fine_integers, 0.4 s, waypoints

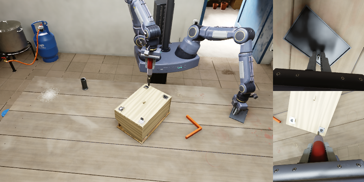R 330 -209 324, -1 1 -100, -42 -91 0, 31. L 532 355 15, 0 0 -100, 99 -15 0, 10. Base. Camera 1309 -476 1033, -73 14 -67, 18 98 1
33046,-20879,32380,-30638,6813,167,3133,53198,35458,1500,23792,20500,20,1026,0,0,0

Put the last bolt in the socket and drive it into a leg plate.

33035,-20909,31851,-30633,6815,167,2157,53175,35426,1407,23779,20501,9,1327,0,0,0
